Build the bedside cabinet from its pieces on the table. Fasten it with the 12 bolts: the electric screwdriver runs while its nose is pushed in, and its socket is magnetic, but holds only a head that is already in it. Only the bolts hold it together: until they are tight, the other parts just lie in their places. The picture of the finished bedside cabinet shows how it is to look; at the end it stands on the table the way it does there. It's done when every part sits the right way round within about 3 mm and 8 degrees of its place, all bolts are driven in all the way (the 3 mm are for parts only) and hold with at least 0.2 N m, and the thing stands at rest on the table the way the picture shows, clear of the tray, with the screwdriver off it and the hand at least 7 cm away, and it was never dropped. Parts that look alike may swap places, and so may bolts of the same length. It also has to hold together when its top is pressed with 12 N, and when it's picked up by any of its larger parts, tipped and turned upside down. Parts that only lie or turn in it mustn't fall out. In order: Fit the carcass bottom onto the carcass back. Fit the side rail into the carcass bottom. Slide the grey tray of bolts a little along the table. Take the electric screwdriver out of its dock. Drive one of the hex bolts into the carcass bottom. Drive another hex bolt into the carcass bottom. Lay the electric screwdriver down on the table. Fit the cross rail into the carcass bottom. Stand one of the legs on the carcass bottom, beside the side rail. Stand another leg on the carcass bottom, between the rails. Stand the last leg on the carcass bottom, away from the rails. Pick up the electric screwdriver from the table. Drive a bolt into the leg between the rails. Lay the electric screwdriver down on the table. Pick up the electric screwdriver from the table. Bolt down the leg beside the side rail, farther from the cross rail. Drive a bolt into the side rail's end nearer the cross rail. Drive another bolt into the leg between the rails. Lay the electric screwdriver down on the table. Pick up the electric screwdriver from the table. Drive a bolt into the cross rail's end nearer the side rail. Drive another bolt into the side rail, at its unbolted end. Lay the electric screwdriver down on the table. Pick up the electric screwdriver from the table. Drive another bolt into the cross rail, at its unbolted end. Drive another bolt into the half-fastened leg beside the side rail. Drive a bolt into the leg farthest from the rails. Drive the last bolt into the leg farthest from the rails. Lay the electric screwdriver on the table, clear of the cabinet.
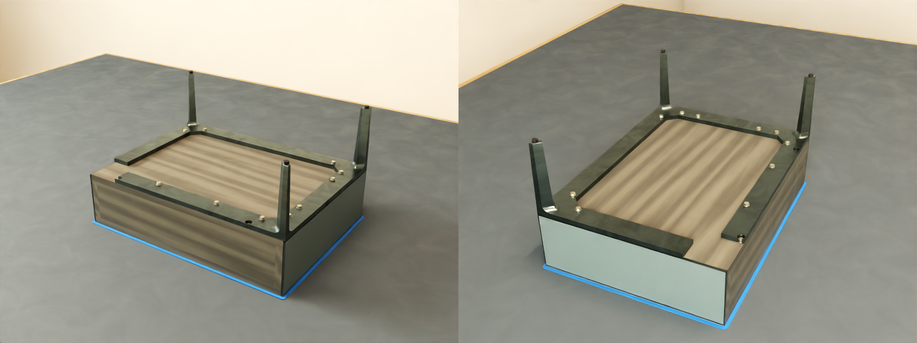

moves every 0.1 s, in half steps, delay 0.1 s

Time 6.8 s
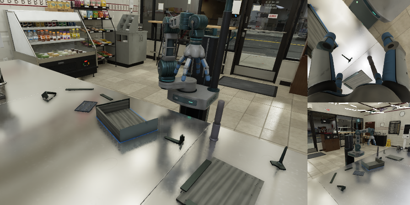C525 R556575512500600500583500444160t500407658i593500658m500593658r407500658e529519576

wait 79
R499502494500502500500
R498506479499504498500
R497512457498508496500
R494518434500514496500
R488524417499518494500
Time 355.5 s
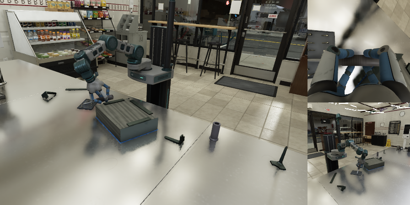C525 R426635552534588533568501427042t500469655i531500655m500530655r469500655e429551587

Rm502466480
Rm502466480
Rm502466480
Rm502466480
Rm502466480
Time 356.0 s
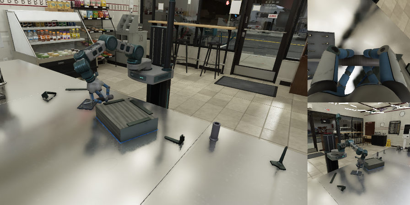C525 R426635552535588533568500427042t500469655i531500655m500530655r469500655e429550588

Rm502466480
Rm502466480
Rm502466480
Rm502466480
Rm502466480
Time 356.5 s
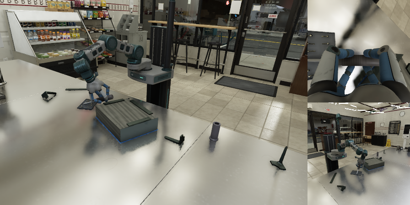C525 R426635553535588532568500426042t500469655i531500655m500530655r469500655e429550588

R504498500m502466480
R507496501m502466480
R509492500t500518493m502466480
R511486499m502466480
R514484497501500502500m502466481e507478501
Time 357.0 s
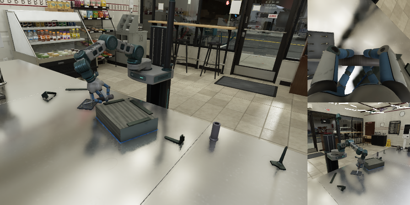C525 R427634552535588532568500427042t500469656i531500655m500530655r469500655e430550588

R518482496m502466481
R518484496502500504500m502466480e515472499
R521486496m502466480
R519490497500500504500m502467481
R513494498m502467481
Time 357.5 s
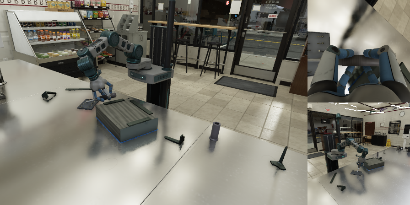C525 R432630551533588533568502426042t500469656i531500655m500530655r469500655e434542587

R506494499m502467481
Rm502466481
Rm502467481
Rm502467480
Rm502467480
Rm502467481
Rm502467481
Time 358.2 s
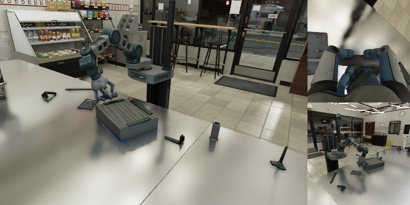C525 R433630551532589533568503426042t500469656i531500655m500530655r469500655e434541588

Rm502467481
Rm502467481
Rm502467481
Rm502467481
Rm502467481
Rm502467481
Rt500518492m502467481r531500484
Rm502467481
Rm502467481
Rm502467481
Rm502467481
Rm502467481
Rm502467481
Rm502467481
Rm502467481
Rm502467481
Rm502467481
Rm502467481
Rm502467481
Rm502467481
Rm502467481
Rm502467481
Rm502467481
Rm502467481
Rm502467481
Rm502467481
Rm502467481
R500498500501500502500m502467481
R497498499502504504500m502467481
R494498501501508506500m502467481
R486498503503516510500m502467481
R478498504504526516500m502467481
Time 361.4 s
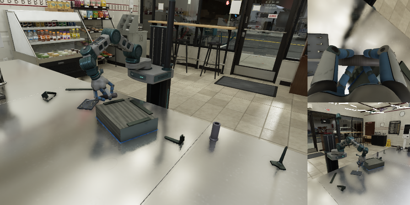C525 R432630551531589533564506424042t500469655i531500655m500530655r469500655e435540588

R470498503506536521500m502467481
R466496503506544526500m502467481
R463496503507550528500m502467481
R460496504508552530500m502467481
R460496504505552529500m502467481
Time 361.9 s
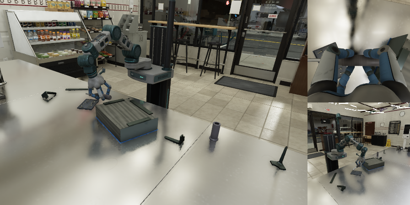C525 R422630552522594528523523405042t500469655i531500655m500530655r469500655e435535591

R460498504503552530500m502467481
R460498504503554528500m502467481
R462496503502554526500m502467481
R462496503502554526500i467499481m502467481
R462496503499554525500i467499481m502467481
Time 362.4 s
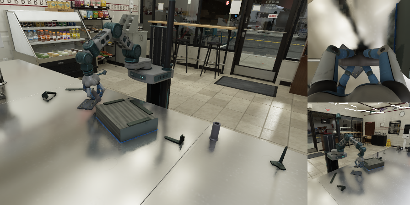C525 R412630553512597522474525407042t500469655i531500655m500530655r469500655e436532593

R462496503499554525500i467499481m502467481
R461496506498554523500i467499481m502467481
R461496506495554522500i467499481m502467481
R458494505494556523500i467499481m502467481
R462494503493556521500i467499481m502467481
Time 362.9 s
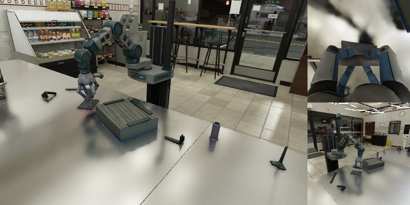C525 R401630555501599517427512433042t500469655i531500655m500530655r469500655e437530595

R463496503492554520500i467499481m502467481
R462498505492554520500i467499481m502467481
R460498509489556519500m502467482r531499484
R462498508487556520500m502467482r531499484
R461496506487554518500m502467482r531499484
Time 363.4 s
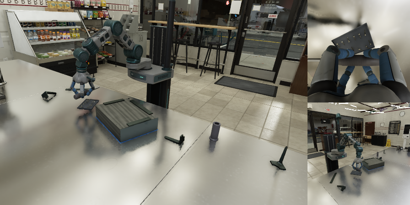C525 R389629556488599510402490484042t500469655i531500655m500530655r469500655e437528597

R461496506486554516500m502467482r531499484
R461496506485554514500m502467482r531499484
R461496506483554515500t500519492m502467482r531499484
R461496506483556515500m502467482r531499484
R461496506480556514500m502467482r531499484
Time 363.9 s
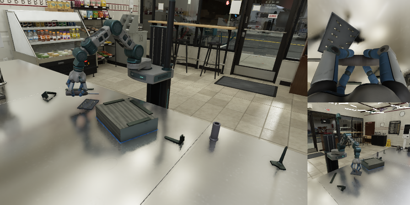C525 R379629557479598505408478531042t500469656i531500655m500530655r469500655e436528598

R462498503479554512500m502467482r531499484
R462496505479552511500i467499482m502467482r531499484
R463496503477552512500i467499482m502467482r531499484
R464498504477550512500i467499482m502467482r531499484
R470504506479544508500i467499482m502467482r531499484
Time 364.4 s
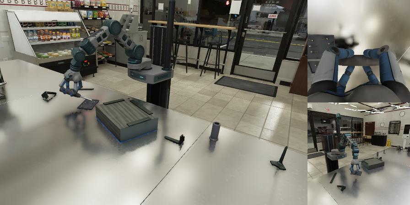C525 R369629559469595499438480576042t500469656i531500655m500530655r469500655e434528599

R476508505483536506500i467499482m502467482r531499484
R481508503487526504500i467499482m502467482r531499484
R489506501493516504500i467499482m502467482r531499484
R494506501496506502500i467499482m503467482r531499484
R498504501i467499482m503467482r531499484
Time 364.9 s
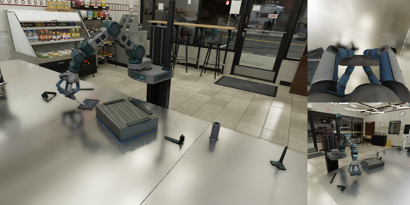C525 R363631559463593497461488591042t500469656i531500655m500530655r469500655e432530600

R501502502500500500500i467499482m503467482r531499484
Ri467499482m503467482r531499484
R502498499i467499482m503467482r531499484
Ri467499482m503467482r531499484
Ri467499482m503468482r531499484
Ri467499482m503468482r531499484
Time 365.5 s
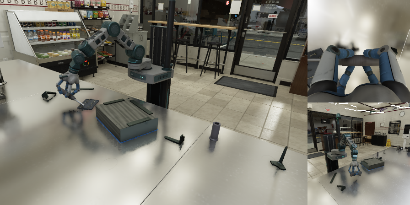C525 R363632559463593497461488591042t500469656i531500655m500530655r469500655e432530599

Ri467499482m503468482r531499484
Ri467499482m503468482r531499484
Ri467499482m503468482r531499484
Ri467499482m503468482r531499484
Ri467499482m503468482r531499484
Ri467499482m503468482r531499484
Ri467499482m503468482r531499484
Ri467499482m503468482r531499484
Ri467499482m503468482r531499484
Ri467499482m503468482r531499484
Ri467499482m503468482r531499484
Ri467499482m503468482r531499484
R504498500i467499482m503468482r531499484
R515504499499502498500i467499482m503468482r531499484
R522508500499504498500i467499482m503468482r531499484
R516506501i467499482m503468482r531499484
Ri467499482m503468482r531499484
Ri467499482m503468482r531499484
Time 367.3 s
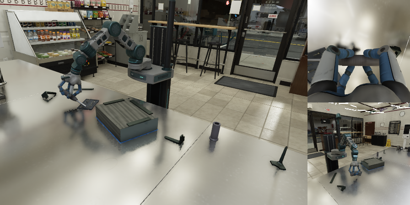C525 R366633559464593497462488592042t500469656i531500655m500530655r469500655e434530599

Rt500519491i467499482m503468482r531499483
Ri467499482m503468482r531499483
Ri467499482m503468482r531499484
Ri467499482m503468482r531499484
Ri467499482m503468482r531499484
Ri467499482m503468482r531499484
R500500500i467499482m503468482r531499484
R500508500i467499482m503468482r531499484
R501512502i467499482m503468482r531499484
R501508502i467499482m503468482r531499484
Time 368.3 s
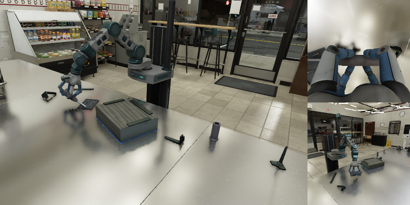C525 R366635559464593497462488592042t500469655i531500655m500530655r469500655e433531598

Ri467499482m503468482r531499484
Ri467499482m503468482r531499484
Ri467499482m503468482r531499484
Ri467499482m503468482r531499484
Ri467499482m503468482r531499484
Ri467499482m503468482r531499484
Ri467499482m503468482r531499484
Ri467499482m503468482r531499484
Ri467499482m503468482r531499484
Ri467499482m503468482r531499484
Ri467499482m503468482r531499483
Ri467499482m503468482r531499483
Ri467499482m503468482r531499484
Ri467499482m503468482r531499484
Ri467499482m503468482r531499484
Ri467499482m503468482r531499484
Ri467499482m503468482r531499484
R504498498i467499482m503468482r531499484
R508496498i467499482m503468482r531499484
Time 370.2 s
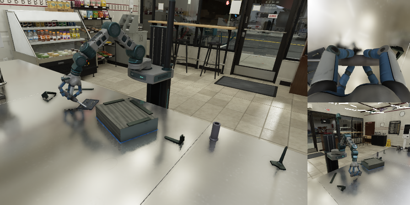C525 R366635559464593497462489592042t500469655i531500655m500530655r469500655e433531599

R513496496i467499482m503468482r531499483
R514498493500500500500i467499482m503468482r531499483
R514500493i467499482m503468482r531499483
R512500496i467499482m503468482r531499484
R511498499500504500500i467499482m503468482r531499484
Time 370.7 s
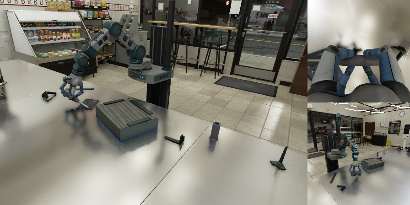C525 R370635558464593497462489592042t500469655i531500655m500530655r469500655e435530598

R512498505500508500500i467499482m503468482r531499483
R518498518500520500500i467499482m503468482r531499483
R521498530501530502500i467499482m503468482r531499483
R515498522501522502500i467499482m503468482r531499483
R506498508i467499482m503468482r531499483
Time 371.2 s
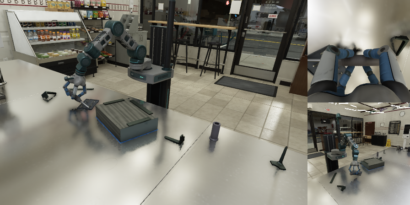C525 R374635562464593502477489597042t500469655i531500655m500530655r469500655e438529597

R501498502500502500500i467499482m503468482r531499483
Ri467499482m503468482r531499483
Ri467499482m503468482r531499483
Ri467499482m503468482r531499483
Ri467499482m503468483r531499484
Ri467499482m503468483r531499484
Ri467499482m503468482r531499483
Ri467499482m503468482r531499483
Ri467499482m503468482r531499484
Ri467499482m503468482r531499484
R498498496500496500500i467499482m503468482r531499483
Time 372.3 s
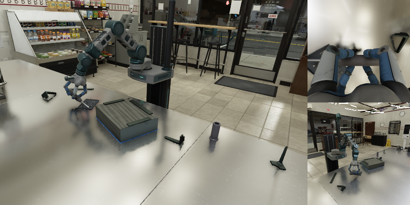C525 R374635563464593503479489597042t500469655i531500655m500530655r469500655e439529597

R494498487500486500500i467499482m503468482r531499483
R489498479500480500500i467499482m503468482r531499483
R488498477500480500500i467499482m503468482r531499484
R495498485501486502500i467499482m503468482r531499484
R502496499502500504500i467499482m503468482r531499483
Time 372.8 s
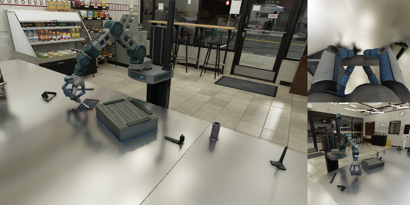C525 R372635558464593498466489593042t500469655i531500655m500530655r469500655e437530597

R507496505502506504500i467499482m503468482r531499483
Ri467499482m503468482r531499483
Ri467499482m503468482r531499484
Ri467499482m503468482r531499484
Ri467499482m503468482r531499484
Ri467499482m503468482r531499483
Ri467499482m503468482r531499483
Ri467499482m503468482
Ri467499482m503468482r531499484
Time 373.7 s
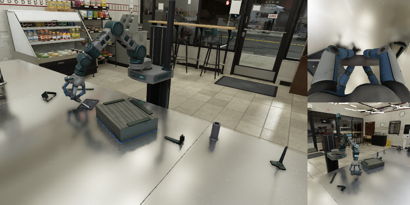C525 R373635559463593500468487594042t500469655i531500655m500530655r469500655e438529597

Ri467499482m503468482r531499484
Ri467499482m503468482
Ri467499482m503468482r531499483
Ri467499482m503468482r531499483
Ri467499482m503468482
R503498501i467499482m503468482
Ri467499482m503468482
R504498500i467499482m503468482
Ri467499482m503468482
Ri467499482m503468482
Ri467499482m503468482
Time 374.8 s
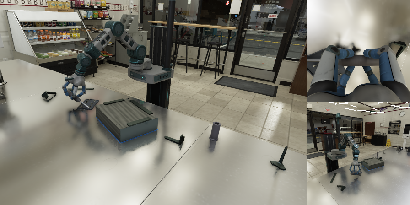C525 R373634559463593500468487594042t500469655i531500655m500530655r469500655e439529597

Ri467499482m503468482
Ri467499482m503468482
Ri467499482m503468482
Ri467499482m503468482
Ri467499482m503468482
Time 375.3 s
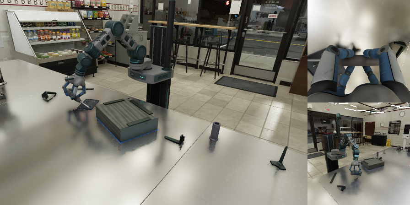C525 R373634559462593500468487594042t500469655i531500655m500530655r469500655e439529597

Ri467499482m503468482
Ri467499482m503468482
Ri467499482m503468482
Ri467499482m503468482
Ri467499482m503468482
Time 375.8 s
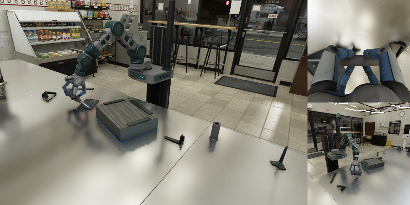C525 R373634559463593500468487594042t500469655i531500655m500530655r469500655e439529597

Ri467499482m503468482
Ri467499482m503468482
R503500501504504498500i467499482m503468482
R504500504509510496500i467499482m503468482
R505500506514514493500m503468482
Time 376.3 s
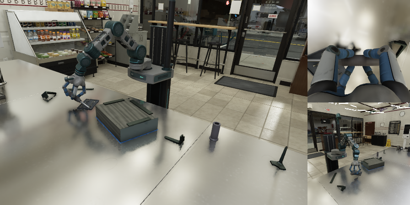C525 R373635559464593502470486594042t500469655i531500655m500530655r469500655e438530596

R508500507516516492500m503468482
R506500508516516492500m503468482
R506500508516516492500m503468482
R506500508516516492500m503468482
R506500508516516492500m503468482
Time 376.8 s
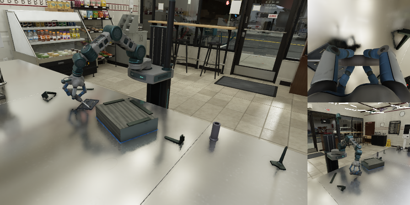C525 R375635562473594520482475595042t500469655i531500655m500530655r469500655e437536591

R506500508516516492500m503468482
R505500506515516490500m503468482
R504500504507510496500m503468482
R504500503496500504500m503468482
R506498504487496511500m503468482
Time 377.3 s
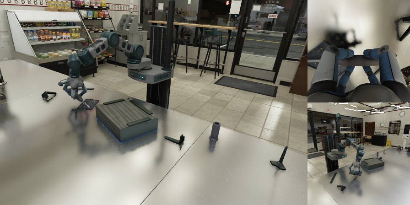C525 R376635564480593530490467594042t500469655i531500655m500530655r469500655e434543587

R505498502484494512500m503468482e529458522
R503498501483492511500m503468482
R503496501483492511500m503468482
R503498501484494512500m503468482
R504498503486494512500m503468482
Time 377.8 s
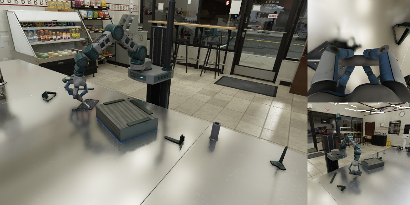C525 R376635564470594516487479597042t500469655i531500655m500530655r469500655e439535593

R504498503486492512500m503468482
R504498503483492511500m503468482
R504498503483494511500m503468482
R504498503484494512500m503468482
R503498501486492512500m503468482
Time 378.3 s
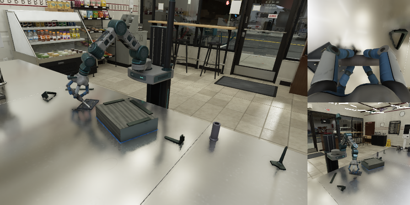C525 R377635564460591500482492598042t500469655i531500655m500530655r469500655e443528598

R504498503485492510500m503468482
R502500504485492510500m503468482
R501500502483492511500m503468482
R501500502485492510500m503468482
R504500503485492510500m503468482
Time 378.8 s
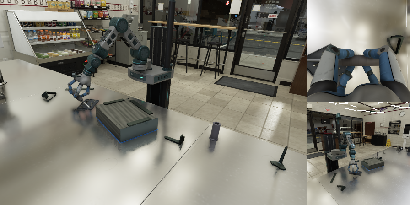C525 R377635564450585482475505597042t500469655i531500655m500530655r469500655e445523603

R504500503484492512500m503468482
R504500503484492512500m503468482
R502500504485492510500m503468482
R502502504485492510500m503468482
R502502504485492510500m503468482
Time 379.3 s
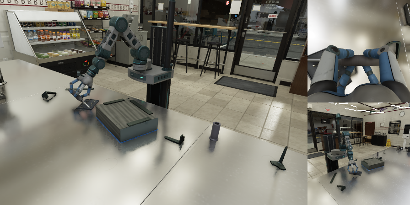C525 R377635565443575467467516593042t500469655i531500655m500530655r469500655e443523607

R501502502485492510500m503468482
R501502502485492510500m503468482
R501502502486492512500m503468482
R501502502484492512500m503468482
R503502501483492511500m503467482
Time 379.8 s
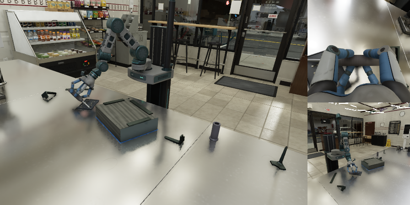C525 R377635565439565454460525588042t500469655i531500655m500530655r469500655e438525609

R503502501493496504500m503467482
R502500499507500496500m503467482
R503496496515504490500m503467482
R504496498517508489500m503467482
R502496499519508488500m503467482
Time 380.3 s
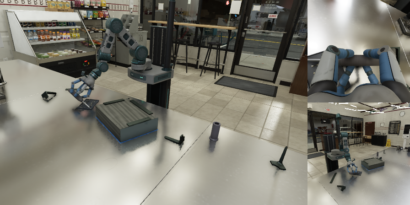C525 R377635565440566455461525589042t500469655i531500655m500530655r469500655e436525609

R502496499519508488500m503467482
R501498497519508488500m503467482
R501496497519508488500m503467482
R501496497519508488500m503467482
R502496499517508489500m503467482
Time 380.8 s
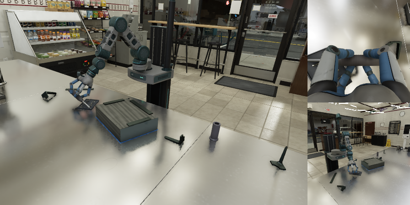C525 R377635565446579472470513595042t500469655i531500655m500530655r469500655e444523606

R502496499517508489500m503467482
R501494497519508488500m503467482
R499494498513506491500m503467482
R498494501507502496500m503467482
R496490504m503467482
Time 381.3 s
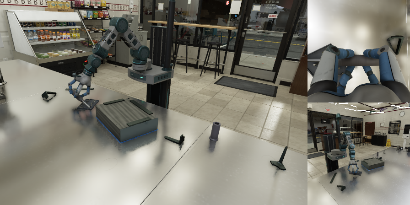C525 R377635565452586484476504597042t500469655i531500655m500530655r469500655e445524603

R493486508500500500500m503467482
R490482512499502498500m503467482
R487482515498502496500m503467482
R486482516496500497500m503467482
R484488517498500496500m503467482
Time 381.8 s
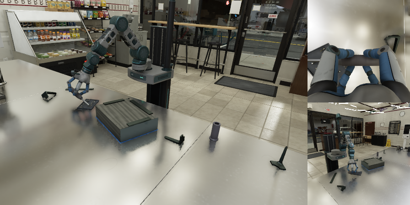C525 R374631567453587484476505597042t500469655i531500655m500530655r469500655e445522606

R487492515498500496500m503467482
R491492509m503467482
R496494506499500498500m503467482
Rm503467482
Rm503467482
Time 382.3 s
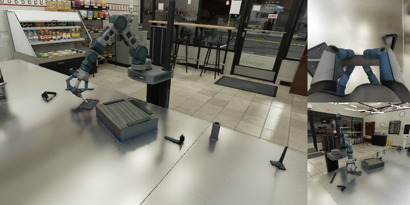C525 R372630570455588483476506597042t500469655i531500655m500530655r469500655e443520609

Rm503467482
Rm503467482
Rm503467481
Rm503467481
Rm503467482
Rm503467482
R500498500m503467481
Rm503467481
Rm503467481
Rm503467482
Rm503467481
Rm503467481
Rm503467481
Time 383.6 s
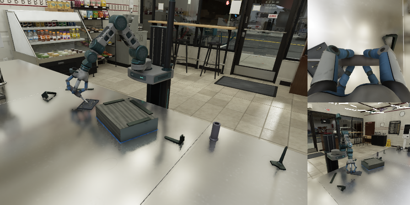C525 R372630570455588483476506597042t500469655i531500655m500530655r469500655e443520609

Rm503467481
Rm503467481
Rm503467481
Rm503467481
Rm503467481
Rm503467481
Rm503467481
Rm503467481
Rm503467481
Rm503467481
Rm503467481
Rm503467481
Rm503467481
Rm503467481
Rm503467481
R503494496498498501500t500518492m503467481
R507490492498496501500m503467481
R516482483496490502500m503467481
R523470475496484504500m503467481
R534458465494478505500m503467481
R546452453492472506500m503467481
